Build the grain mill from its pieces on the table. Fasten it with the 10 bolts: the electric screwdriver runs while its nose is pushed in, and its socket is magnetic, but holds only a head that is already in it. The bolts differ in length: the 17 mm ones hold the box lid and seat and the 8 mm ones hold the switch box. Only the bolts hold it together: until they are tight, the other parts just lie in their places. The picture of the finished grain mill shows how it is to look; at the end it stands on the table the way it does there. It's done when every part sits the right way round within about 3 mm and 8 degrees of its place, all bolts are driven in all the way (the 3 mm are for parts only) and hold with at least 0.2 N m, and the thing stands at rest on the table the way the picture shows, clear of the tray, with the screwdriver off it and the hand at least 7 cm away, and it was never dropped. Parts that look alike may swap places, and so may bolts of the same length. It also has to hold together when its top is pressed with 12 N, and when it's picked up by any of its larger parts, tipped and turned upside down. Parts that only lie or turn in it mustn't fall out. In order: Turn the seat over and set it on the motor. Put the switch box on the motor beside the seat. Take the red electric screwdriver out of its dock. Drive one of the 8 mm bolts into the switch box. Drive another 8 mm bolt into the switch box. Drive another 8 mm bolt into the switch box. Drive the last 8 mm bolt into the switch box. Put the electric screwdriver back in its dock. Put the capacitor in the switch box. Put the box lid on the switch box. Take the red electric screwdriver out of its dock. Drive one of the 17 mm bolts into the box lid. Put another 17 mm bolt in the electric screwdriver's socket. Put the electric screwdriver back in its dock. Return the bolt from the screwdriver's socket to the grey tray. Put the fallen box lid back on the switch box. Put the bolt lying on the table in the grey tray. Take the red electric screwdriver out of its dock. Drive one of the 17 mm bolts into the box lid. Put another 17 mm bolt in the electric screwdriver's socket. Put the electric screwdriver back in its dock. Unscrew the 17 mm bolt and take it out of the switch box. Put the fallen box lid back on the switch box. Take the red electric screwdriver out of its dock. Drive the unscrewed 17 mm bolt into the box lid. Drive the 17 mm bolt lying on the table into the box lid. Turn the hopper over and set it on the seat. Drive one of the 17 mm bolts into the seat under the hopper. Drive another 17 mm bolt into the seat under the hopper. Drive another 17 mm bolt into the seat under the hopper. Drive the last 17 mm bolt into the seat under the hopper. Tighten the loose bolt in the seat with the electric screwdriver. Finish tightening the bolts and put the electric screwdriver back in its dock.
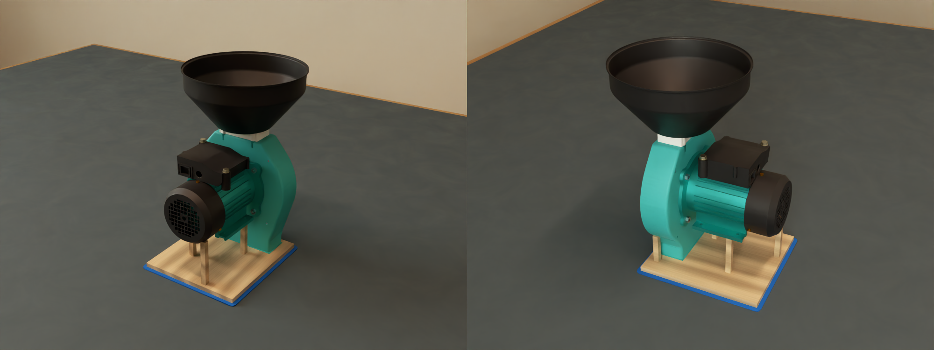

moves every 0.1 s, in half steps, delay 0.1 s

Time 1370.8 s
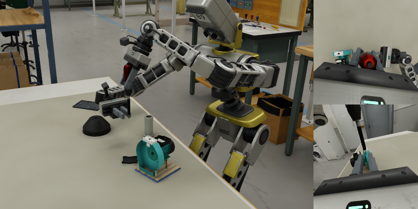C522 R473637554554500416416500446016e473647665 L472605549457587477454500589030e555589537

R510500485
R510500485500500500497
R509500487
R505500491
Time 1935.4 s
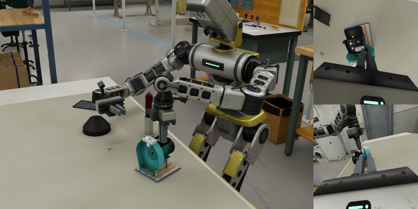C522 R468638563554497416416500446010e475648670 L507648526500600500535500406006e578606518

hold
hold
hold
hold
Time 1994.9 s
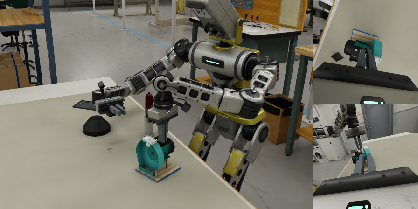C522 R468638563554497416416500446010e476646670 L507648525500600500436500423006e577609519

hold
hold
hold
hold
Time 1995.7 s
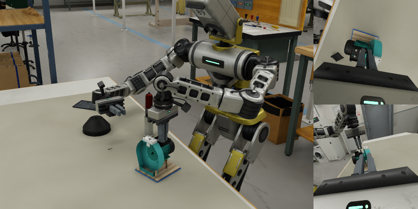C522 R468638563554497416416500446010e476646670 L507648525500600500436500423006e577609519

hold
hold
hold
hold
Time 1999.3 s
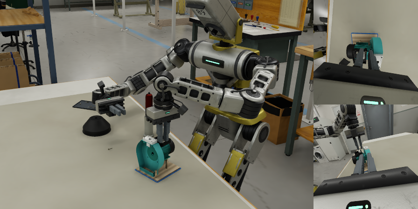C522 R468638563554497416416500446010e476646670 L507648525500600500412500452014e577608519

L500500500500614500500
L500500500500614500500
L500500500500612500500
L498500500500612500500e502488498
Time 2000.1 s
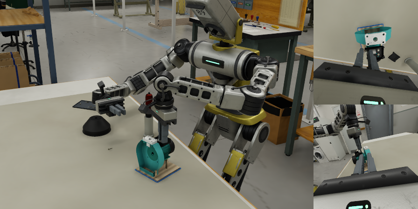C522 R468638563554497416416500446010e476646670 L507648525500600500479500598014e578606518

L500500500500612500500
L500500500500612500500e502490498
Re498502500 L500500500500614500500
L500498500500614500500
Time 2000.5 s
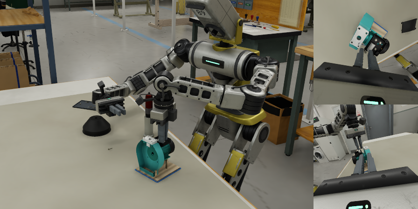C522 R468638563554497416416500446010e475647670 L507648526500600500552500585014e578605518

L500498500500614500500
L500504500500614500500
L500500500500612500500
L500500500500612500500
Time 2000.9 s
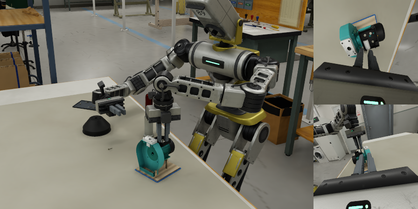C522 R468638563554497416416500446010e475646670 L507648526500600500599500514014e578604518

L500500500500614502500
L500500500500614502500
L500500500500614500500e502492500
L500500500500602500500
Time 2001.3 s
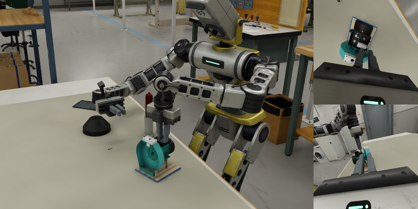C522 R468638563554497416416500446010e476646670 L507648526500600500567500426014e578603518

L500500500500560500500
L500502500500520500496
hold
L500498500500498500497
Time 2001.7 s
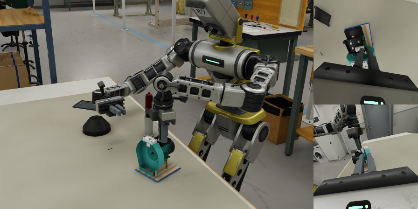C522 R468638563554497416416500446010e476645670 L507648526500600500534500406010e578603518

hold
L500500500500500500497
hold
hold
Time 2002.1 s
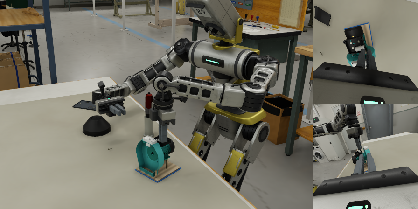C522 R468638563554497416416500446010e476645670 L507648526500600500535500406006e578603518

hold
hold
hold
hold
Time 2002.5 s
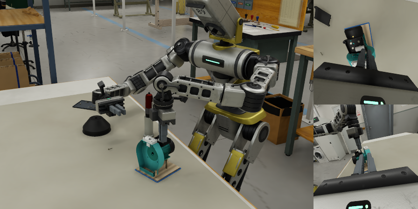C522 R468638563554497416416500446010e476645670 L507648526500600500535500406006e578603518

hold
hold
hold
hold
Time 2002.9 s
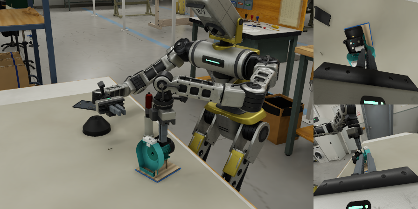C522 R468638563554497416416500446010e476645670 L507648526500600500535500406006e578603518

hold
hold
L500500500500476500500
L500500500500438500500
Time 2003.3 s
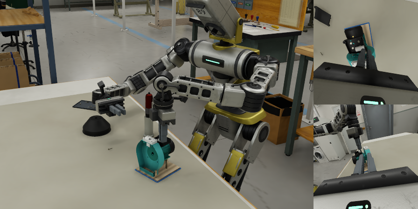C522 R468638563554497416416500446010e476645670 L507648526500600500535500406006e578603518

L500498500500416500500
L500498500500410500500
L500498500500410500500
L502498500500410500500e500496500
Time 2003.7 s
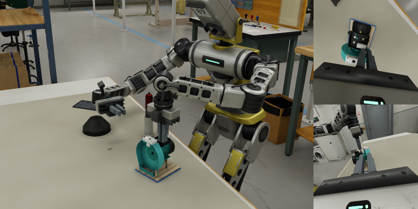C522 R468638563554497416416500446010e476645670 L507648526500600500580500440006e578604518

Re500500500 L502498500500408500500
L502498500500408500500e500500500
Re498504502 L500498500500410498500
L500498500500410498500e498498500
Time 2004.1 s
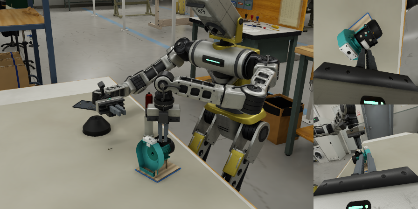C522 R468638563554497416416500446010e476645670 L507648526499600500600501506006e578605518

L500498500500410500500
L500498500500410500500
L500498500500410500500
L500498500500408500500
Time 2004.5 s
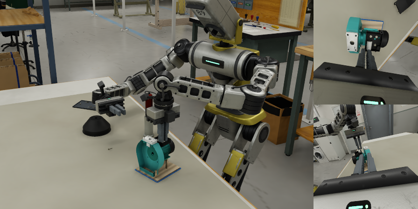C522 R468638563554497416416500446010e475646670 L507648526500600500567500574006e578606518

L502498500500408500500
L502498500500410500500e500498500
L502498500500410498500
L502498500500410498500
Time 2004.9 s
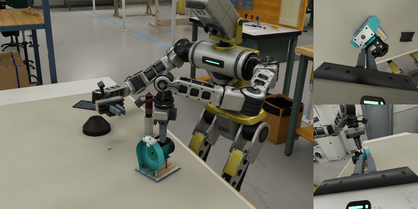C522 R468637563554497416416500446010e476645670 L507648526499600500503500600006e578606518

L502498500500410500500
L502498500500410500500
L502498500500410500500
L502498500500410500500e498498500
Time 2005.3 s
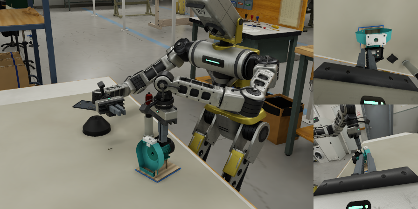C522 R468638563554497416416500446010e476645670 L507648525499600500446500584006e578608519

L500498502500410500500
L500498502502408500500
L500498500502408500500
L500498500500410500500
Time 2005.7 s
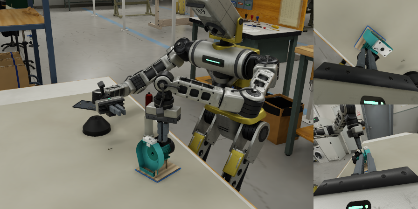C522 R468638563554497416416500446010e476645670 L507648525500600500402500520006e577609519

L500498500500410500500e498500500
L500498500500410500500e502484496
L500498500500410500500
L500498500500410500500e502496500
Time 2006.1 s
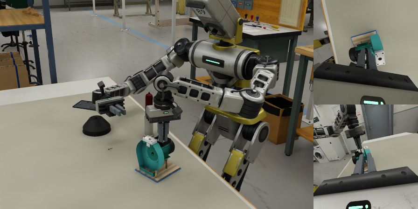C522 R468638563554497416416500446010e476646670 L507648525500600500408500461006e577608519

L500498500500434500500
L500498500500470500500
hold
L500494500
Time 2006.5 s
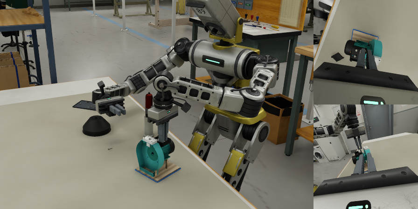C522 R468638563554497416416500446010e476645670 L507648526500600500437500423006e577608519

hold
L500492500
hold
hold
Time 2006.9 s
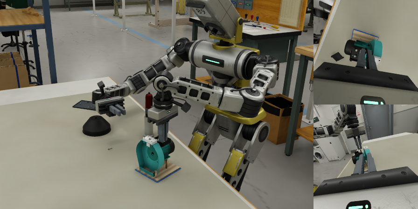C522 R468638563554497416416500446010e476645670 L507648526501600500436501423006e577608519

hold
hold
hold
hold
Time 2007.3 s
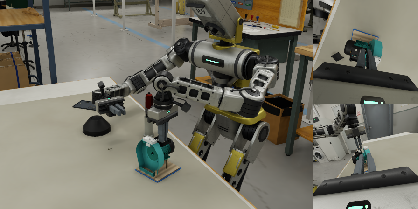C522 R468638563554497416416500446010e476645670 L507648525501600500436500423006e577608519

hold
hold
hold
hold
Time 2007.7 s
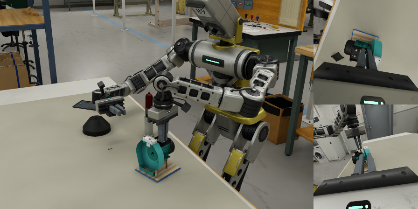C522 R468638563554497416416500446010e476645670 L507648525501600500436500423006e577608519

hold
hold
hold
hold
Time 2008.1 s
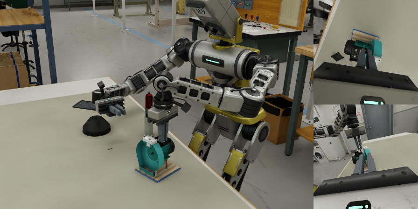C522 R468638563554497416416500446010e476645670 L507648525500600500436500423006e577608519

hold
hold
hold
hold
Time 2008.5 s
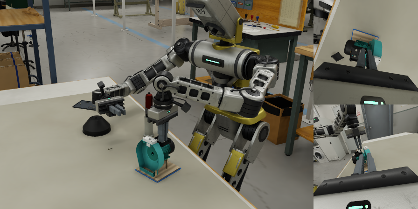C522 R468638563554497416416500446010e476645670 L507648525500600500436500423006e577608519

hold
hold
hold
hold
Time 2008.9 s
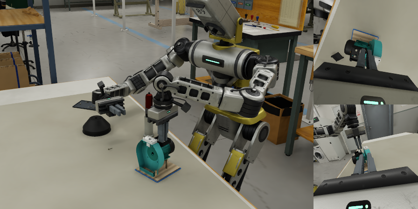C522 R468638563554497416416500446010e476645670 L507648525500600500436500423006e577608519

hold
hold
hold
hold
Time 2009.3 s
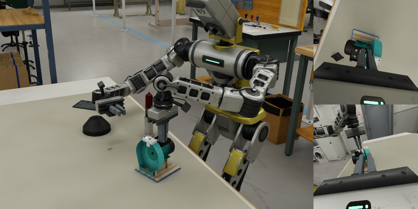C522 R468638563554497416416500446010e476645670 L507648525500600500436500423006e577608519

hold
hold
hold
hold
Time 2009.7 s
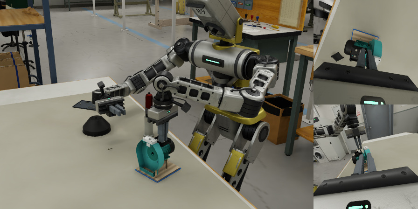C522 R468638563554497416416500446010e476645670 L507648525500600500436500423006e577608519

hold
L502494500
L500496500
L500500500
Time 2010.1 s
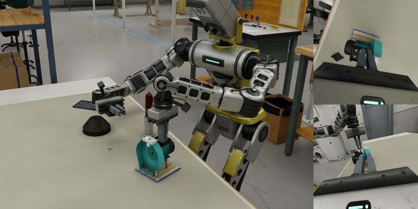C522 R468638563554497416416500446010e476645670 L507648525500600500436500423006e577608519

hold
L502500500500500500508
hold
hold
